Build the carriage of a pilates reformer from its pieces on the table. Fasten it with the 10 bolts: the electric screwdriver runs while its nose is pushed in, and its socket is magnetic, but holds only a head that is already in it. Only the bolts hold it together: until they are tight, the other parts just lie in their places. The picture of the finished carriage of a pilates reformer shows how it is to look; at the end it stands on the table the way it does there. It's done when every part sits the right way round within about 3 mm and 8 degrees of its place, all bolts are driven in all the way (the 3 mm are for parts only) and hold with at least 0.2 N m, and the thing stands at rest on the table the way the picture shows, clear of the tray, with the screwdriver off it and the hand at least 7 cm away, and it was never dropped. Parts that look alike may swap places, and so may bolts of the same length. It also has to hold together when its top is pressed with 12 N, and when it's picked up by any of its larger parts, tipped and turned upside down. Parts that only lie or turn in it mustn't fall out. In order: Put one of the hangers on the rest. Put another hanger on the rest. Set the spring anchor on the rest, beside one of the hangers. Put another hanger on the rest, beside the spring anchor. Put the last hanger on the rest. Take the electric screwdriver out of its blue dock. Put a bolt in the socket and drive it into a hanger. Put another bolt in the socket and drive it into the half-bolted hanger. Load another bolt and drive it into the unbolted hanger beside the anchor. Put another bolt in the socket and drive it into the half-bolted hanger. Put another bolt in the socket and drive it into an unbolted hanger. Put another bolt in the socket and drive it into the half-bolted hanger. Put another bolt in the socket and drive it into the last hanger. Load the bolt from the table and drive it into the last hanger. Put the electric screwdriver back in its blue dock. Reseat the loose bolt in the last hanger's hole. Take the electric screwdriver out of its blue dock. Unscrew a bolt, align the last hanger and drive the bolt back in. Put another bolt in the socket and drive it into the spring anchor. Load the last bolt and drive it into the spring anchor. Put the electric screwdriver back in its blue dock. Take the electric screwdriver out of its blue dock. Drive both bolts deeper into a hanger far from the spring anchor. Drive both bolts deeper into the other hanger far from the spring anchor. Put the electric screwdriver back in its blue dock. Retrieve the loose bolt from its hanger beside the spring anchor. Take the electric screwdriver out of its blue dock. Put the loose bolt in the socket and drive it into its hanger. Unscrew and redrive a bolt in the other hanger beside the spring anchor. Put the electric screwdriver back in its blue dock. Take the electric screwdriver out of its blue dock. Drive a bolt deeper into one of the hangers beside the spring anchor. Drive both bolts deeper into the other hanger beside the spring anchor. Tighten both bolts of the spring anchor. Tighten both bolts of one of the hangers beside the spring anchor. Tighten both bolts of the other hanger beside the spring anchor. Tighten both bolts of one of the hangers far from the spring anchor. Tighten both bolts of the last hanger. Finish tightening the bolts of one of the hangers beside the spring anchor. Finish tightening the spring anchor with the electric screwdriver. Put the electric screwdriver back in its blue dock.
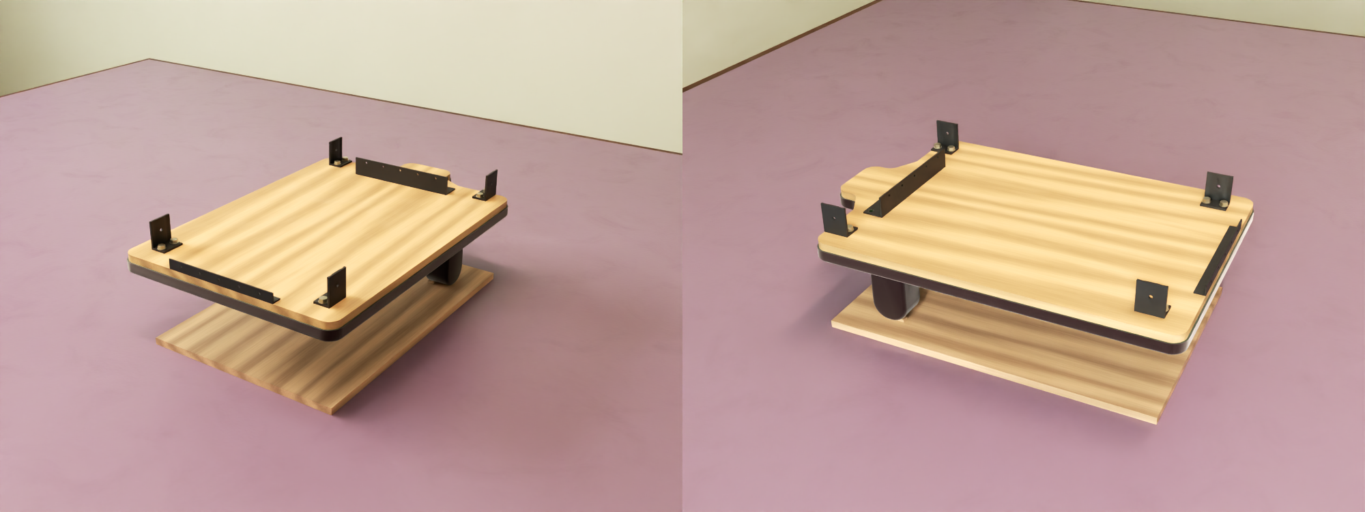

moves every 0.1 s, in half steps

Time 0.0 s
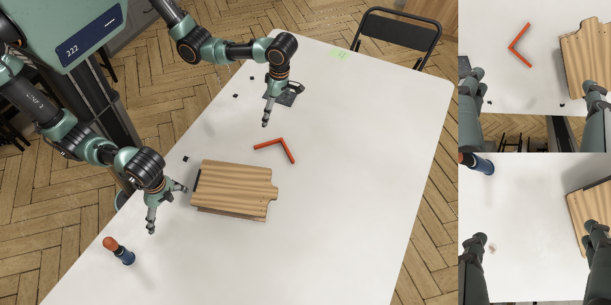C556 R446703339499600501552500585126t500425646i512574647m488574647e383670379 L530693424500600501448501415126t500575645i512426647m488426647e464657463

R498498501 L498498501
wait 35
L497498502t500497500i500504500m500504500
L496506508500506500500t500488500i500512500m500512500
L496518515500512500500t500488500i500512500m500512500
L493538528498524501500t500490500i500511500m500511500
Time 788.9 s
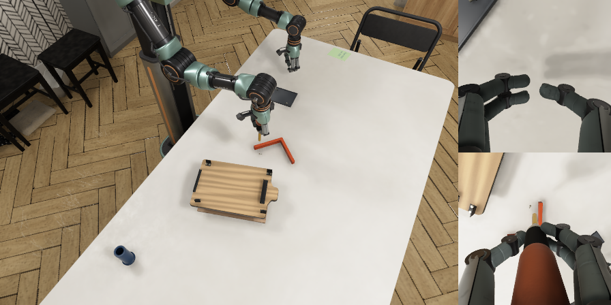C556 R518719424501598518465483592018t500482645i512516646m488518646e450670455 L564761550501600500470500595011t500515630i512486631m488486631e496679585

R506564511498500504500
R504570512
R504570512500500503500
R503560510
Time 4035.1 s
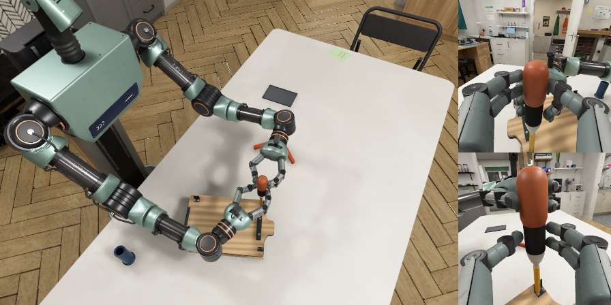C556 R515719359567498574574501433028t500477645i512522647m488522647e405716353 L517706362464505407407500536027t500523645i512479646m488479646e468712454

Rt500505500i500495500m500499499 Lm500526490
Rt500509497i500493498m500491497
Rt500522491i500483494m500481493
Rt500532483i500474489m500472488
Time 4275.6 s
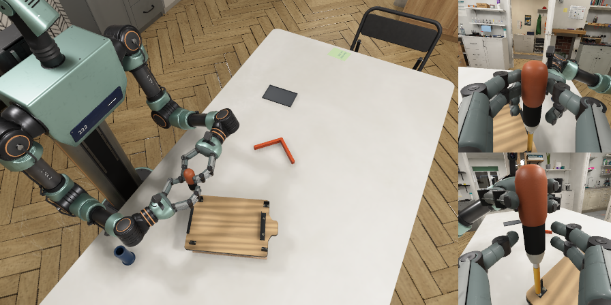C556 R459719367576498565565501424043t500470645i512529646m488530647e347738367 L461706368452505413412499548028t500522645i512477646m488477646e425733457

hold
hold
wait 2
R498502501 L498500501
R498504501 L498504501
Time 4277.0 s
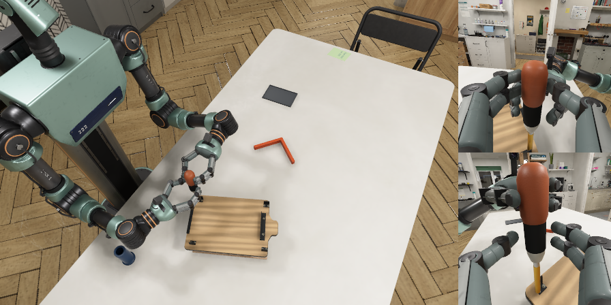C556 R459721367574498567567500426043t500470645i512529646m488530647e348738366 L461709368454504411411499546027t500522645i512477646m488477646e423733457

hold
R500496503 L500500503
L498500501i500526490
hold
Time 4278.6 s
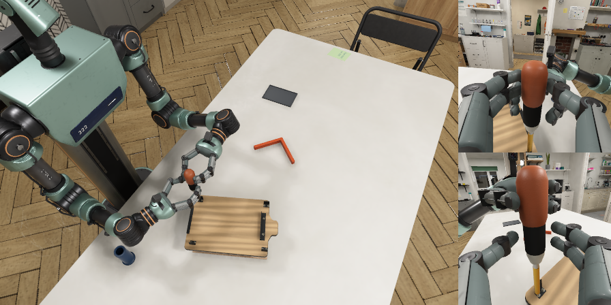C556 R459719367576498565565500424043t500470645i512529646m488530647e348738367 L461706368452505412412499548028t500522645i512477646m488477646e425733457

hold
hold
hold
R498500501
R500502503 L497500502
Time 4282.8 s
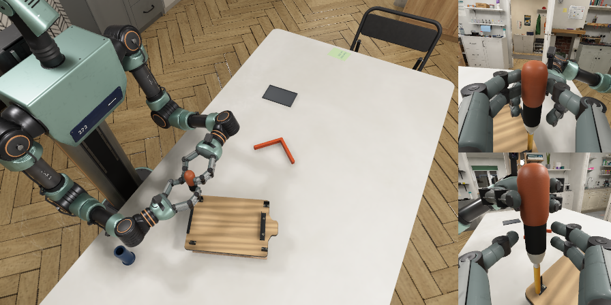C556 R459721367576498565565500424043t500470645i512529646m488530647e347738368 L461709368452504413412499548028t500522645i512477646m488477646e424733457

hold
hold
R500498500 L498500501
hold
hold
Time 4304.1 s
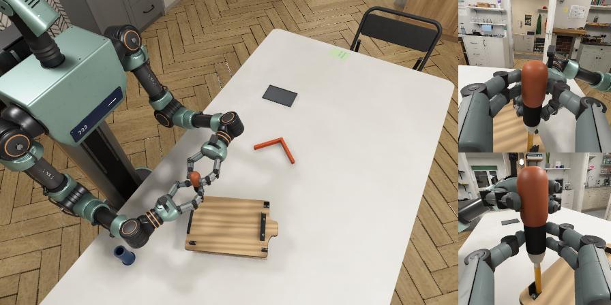C556 R463722366576499565565501424022t500481645i512521646m488521646e351738367 L465710368452505412412499548027t500522645i512477646m488477646e428732457

R498494501i500473488
hold
hold
hold
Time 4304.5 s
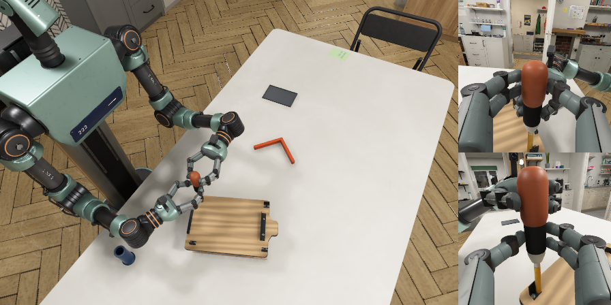C556 R462721366576499565565501424022t500481645i512521646m488521646e351738367 L465709368451505413413499549027t500522645i512477646m488477646e428731457

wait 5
R498500501 L498500501
R498502501 L498502501
R498506501 L498506501
R500510500 L498510501
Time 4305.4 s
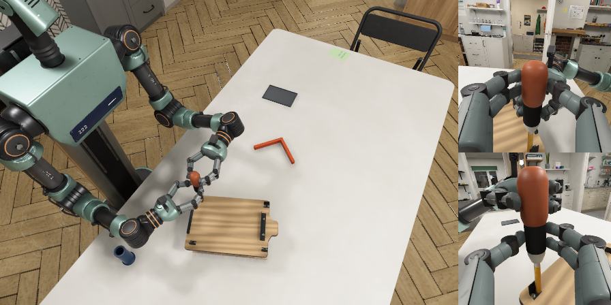C556 R462722366576498565565501424022t500481645i512521646m488521646e351738367 L465710368451504413413499549028t500522645i512477646m488477646e428731457

hold
R500502500 L498502501t500467483
R500496500t500530484m500472487 L498498501i500526490m500527489
R498494501 L498494501
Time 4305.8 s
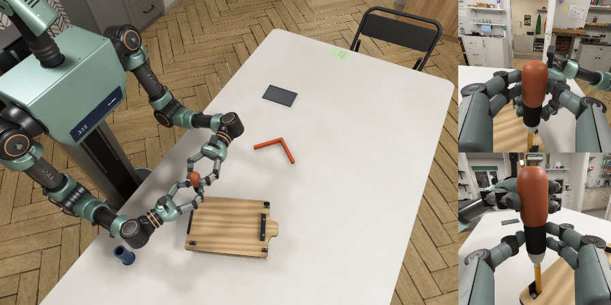C556 R462722366576498565565501424022t500481645i512521646m488521646e351738367 L465710368451504413413499549028t500522645i512477646m488477646e428732457

R498492501 L498494501
L498494501
hold
hold
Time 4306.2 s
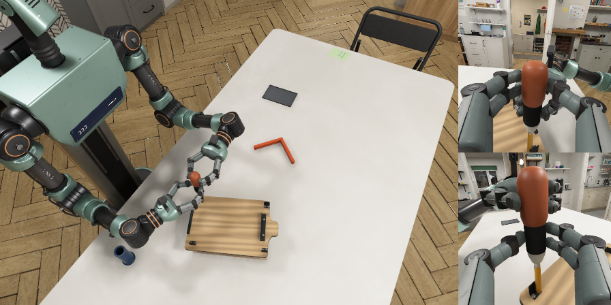C556 R463722366576499565565501424022t500481645i512521646m488521646e351738367 L465710368451505413413499549028t500522645i512477646m488477646e428732457

hold
hold
hold
hold
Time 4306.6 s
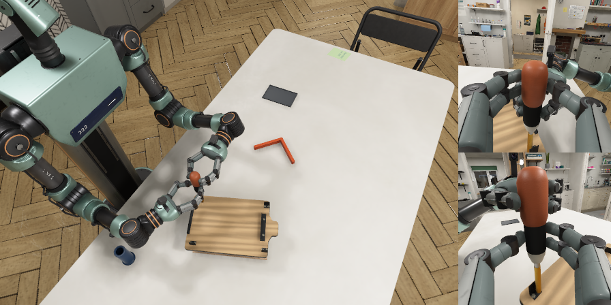C556 R463722366576498565565501424022t500481645i512521646m488521646e351738367 L465709368451505413413499549028t500522645i512477646m488477646e428731457

hold
hold
Rt500525488i500478491m500477490
R500496500500494500500t500510496i500491497m500491497 L497498502500494500500
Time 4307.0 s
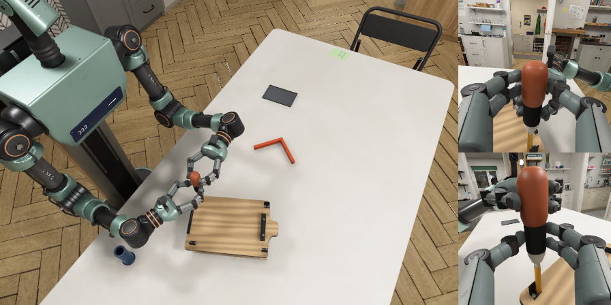C556 R463722366576498565565501424023t500481645i512521646m488521646e351738367 L465709368451505413413499549028t500522645i512477646m488477646e428731457

R500496500500488500500t500499500i500501500m500501500 L497496502500488500500
R499496498500490500500t500498500i500502500m500502500 L497496502500490500500
Rt500498500i500503500m500503500
R498496501t500497500i500504500m500504500 L497494502
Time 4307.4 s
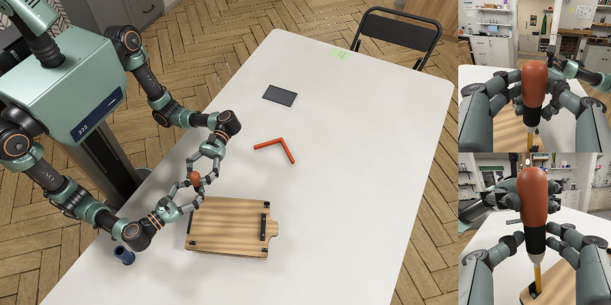C556 R463721366572498569569501428028t500478645i512523646m488523647e353737364 L465709368456505410410499544028t500522645i512477646m488477646e425733458

Rt500491500i500507500m500507500 L497494502
R498496501 L498494501
R498494501
L497492500
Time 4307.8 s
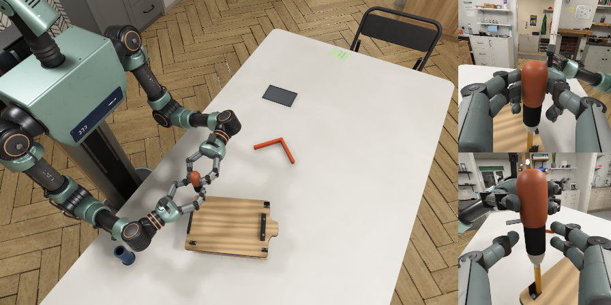C556 R463721366572498569569501428043t500470645i512529646m488529647e353737364 L465709368456505410410499544028t500522645i512477646m488477646e425733458

R497494502 L497490500
R497494502
R498494501 L498492501
R498492501500502500500 L498492501500502500500
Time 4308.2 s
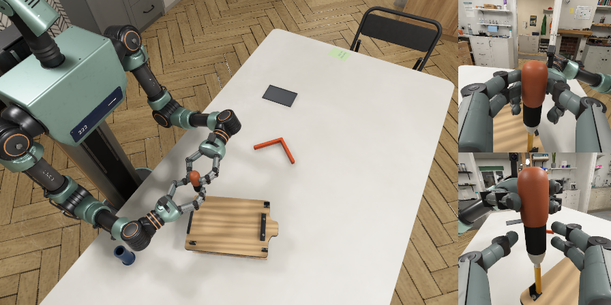C556 R463720366572499569569501428044t500469645i512530646m488530647e353737364 L465708368456505410410499544028t500522645i512477646m488477646e426732458

R497492500500506500500 L498492501500506500500
R497492502500508500500 L498492501500508500500
R497492502500508500500 L500492503500508500500
hold
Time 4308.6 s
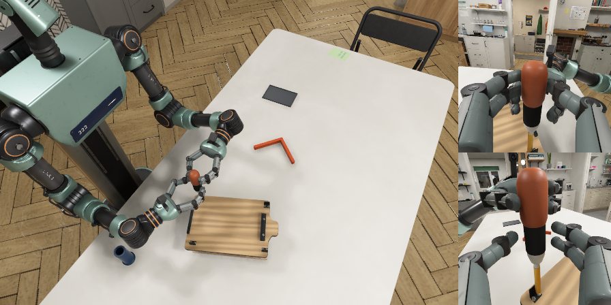C556 R463719366575499566566501425044t500469645i512530646m488530647e351737366 L465707368452505412412499548028t500522645i512477646m488477646e428731457

hold
hold
hold
hold
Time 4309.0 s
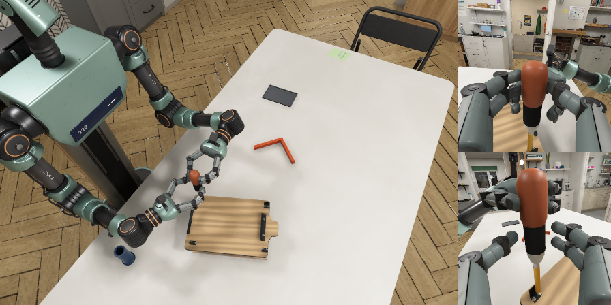C556 R463719366576499565565501424044t500469645i512530646m488530647e351737366 L465707368452505413413498548028t500522645i512477646m488477646e429731457

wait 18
R500498503
R497498502497500500500 L494496502
R491498502 L488496501
R486498501t500504500i500495500m500495500 L484498499
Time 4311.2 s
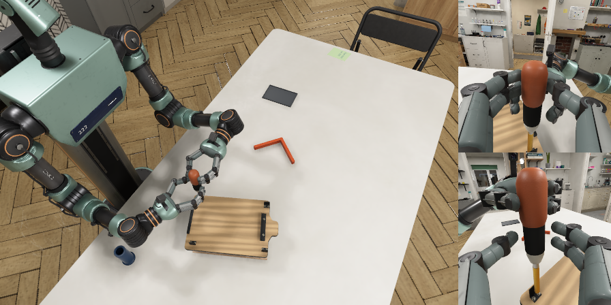C556 R462719366576499565565500424044t500469645i512530646m488530647e351738366 L464707368452505413413499548028t500522645i512477646m488477646e428731456

R483498500 L482498499
R486498501t500504500i500495500m500495500 L484498499
R491500502t500504500i500495500m500495500
Rt500504500i500495500m500495500 L497498502
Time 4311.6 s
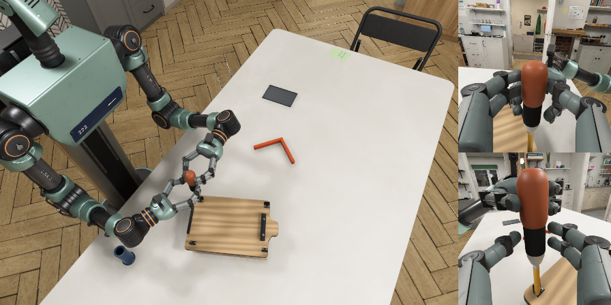C556 R460719366576499565565500424034t500474645i512524646m488525647e348738366 L461707367452505413412499548028t500522645i512477646m488477646e425732456

R498498501t500504500i500495500m500495500
Rt500504500i500495500m500495500
Rt500504500i500498500m500495500
Rt500503499i500497499m500497499
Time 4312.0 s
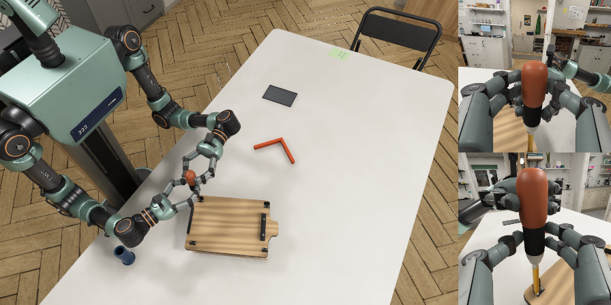C556 R460719366576499565565500424026t500477645i512521647m488520647e348738366 L461707367452505413413498548028t500522645i512477646m488477646e425732456

Rt500516494i500487495m500487495
Rt500528486i500477490m500478490
Rt500532483i500474488m500474488
Ri500474489
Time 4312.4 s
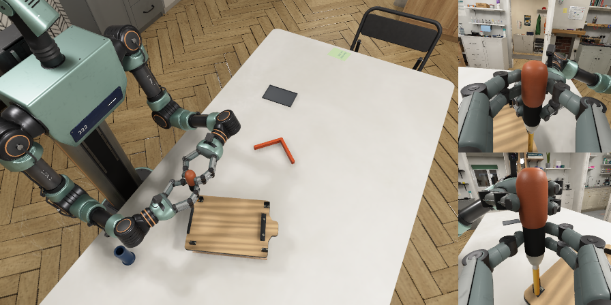C556 R460719366576499565565500424023t500480644i512519646m488519646e348738366 L461707367452505413413498548028t500522645i512477646m488477646e425732456

Rm500474489
hold
hold
hold
hold
hold
hold
Lm500527489
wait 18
Lt500467482
hold
hold
hold
Lt500467483
hold
hold
hold
hold
hold
hold
hold
hold
hold
Rm500474488
hold
hold
hold
Rt500530485
hold
R500498503 L500498503
R501498504 L501498504
R501498504 L502500506
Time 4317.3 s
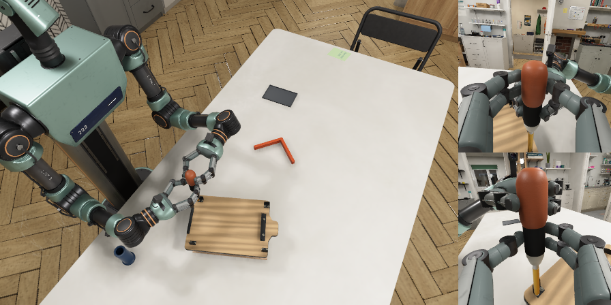C556 R460719366576499565565500424023t500480644i512519646m488519646e349738366 L462707368452505413412498548027t500521645i512477646m488477646e425732456

hold
R498500501 L498500504
R498502501 L497502502
R498504501 L497502502
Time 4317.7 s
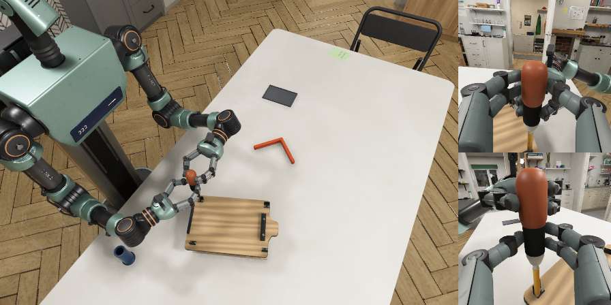C556 R460719366576499565565500424023t500480644i512519646m488519646e349738367 L462707368452505413412498548027t500521645i512477646m488477646e426732457

L498502501
R498502501 L498502501
R498502501 L498502501
R498502501 L498504501
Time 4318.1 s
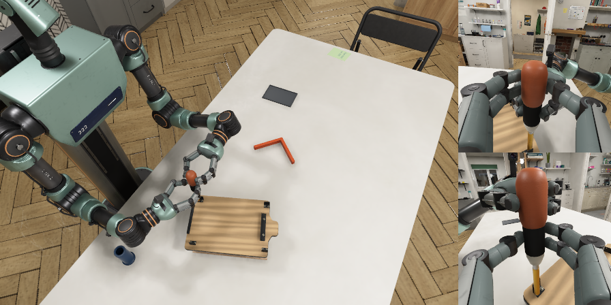C556 R460720366576499565565500424023t500480644i512519646m488519646e349738367 L462708368452505413412498548027t500521645i512477646m488477646e425732457

R498502501
R498504501 L498504501
R498506501 L498504501
R498508501 L500506503
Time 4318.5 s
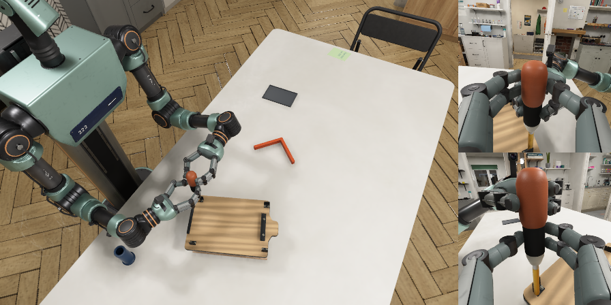C556 R460721366576499565565500424023t500480644i512519646m488519646e349738367 L462709368452504413412499548027t500521645i512477646m488477646e425732457

R498512501 L500510503
hold
hold
R499500498 L498500501
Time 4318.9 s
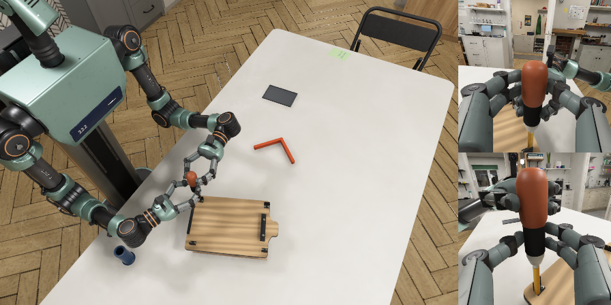C556 R460722366576499565565500424023t500480644i512519646m488519646e349738367 L462710368452504412412499548028t500522645i512477646m488477646e425733457

R497494500 L498494501t500467482
R497492500 L498492501
R498494501 L498494501
L498494501
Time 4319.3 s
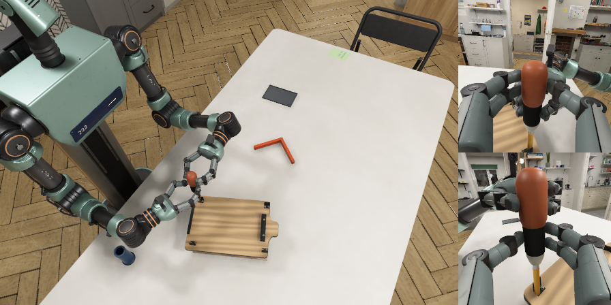C556 R460722366576499565565500424023t500480644i512519646m488519646e349738367 L462710368452505413412498548027t500521645i512477646m488477646e425733457

L498496501
hold
hold
hold
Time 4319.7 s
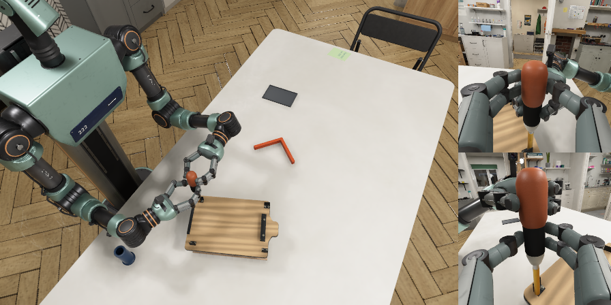C556 R460721366576499565565500424023t500480644i512519646m488519646e349738367 L462709368452505413412499548027t500522645i512477646m488477646e425733457

hold
hold
hold
Rt500529486i500475489m500475489
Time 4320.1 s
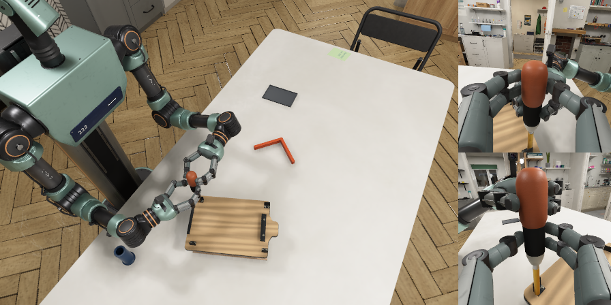C556 R460721366576499565565500424023t500480644i512519646m488519646e349738367 L462709368452505413412499548027t500522645i512477646m488477646e425733457

R498496501500496500500t500515495i500487496m500487496 L498496501500498500500
R497496500500490500500t500499500i500500501m500500501 L497496502500490500500
R497496500500488500500t500498500i500502500m500502500 L497496502499490498500
R498496501t500498500i500503500m500503500 L497496502499494498500
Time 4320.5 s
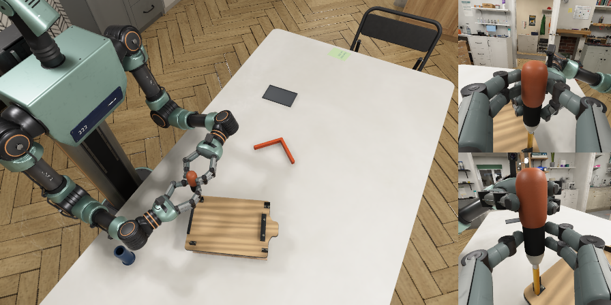C556 R460721366573499569569500427027t500477645i512521647m488521647e350737365 L462709368456505410410499544027t500521645i512477646m488477646e423733458

R500494503t500497499i500503499m500503499 L498494501
Rt500493500i500508500m500508500
R498496501 L498494501t500468483
R497496500t500495501
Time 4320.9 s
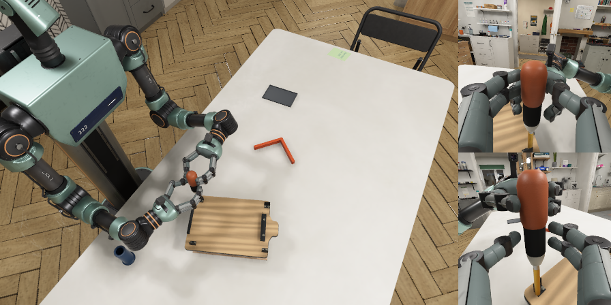C556 R460721366572499569569501428039t500472644i512527647m488527646e351737364 L462709368457505410410499543027t500521645i512477646m488477646e422734458

R497494500 L497492500
hold
R500494503 L498490501
L498492501
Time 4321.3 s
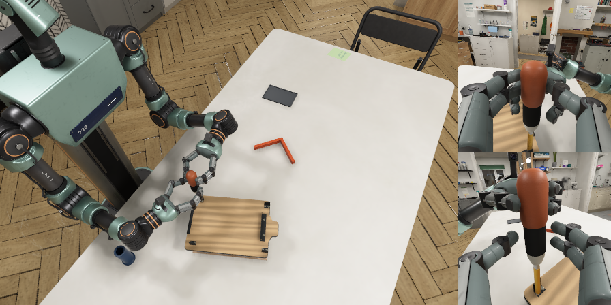C556 R460720366572499569569500428043t500469645i512529647m488529647e351737364 L462708368457504410410499543027t500521645i512477646m488477646e423733458

R500494503500502500500 L498492501500502500500
R497492502500506500500 L497492502500506500500
R497490502500508500500 L498492501500508500500
R497492502500508500500 L498492501500508500500
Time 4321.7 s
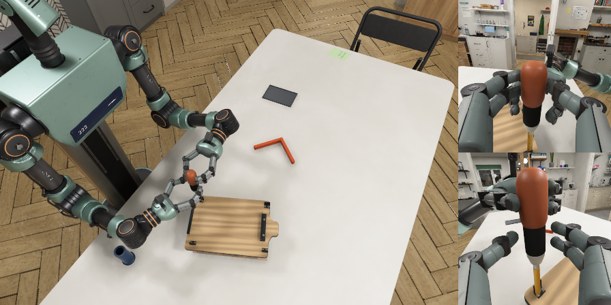C556 R460719366574499567567501426043t500469645i512529647m488529647e350738365 L462707368454504411411499546027t500521645i512477646m488477646e424733457

R498492501500506500500 L498492501500506500500
hold
hold
L498498501
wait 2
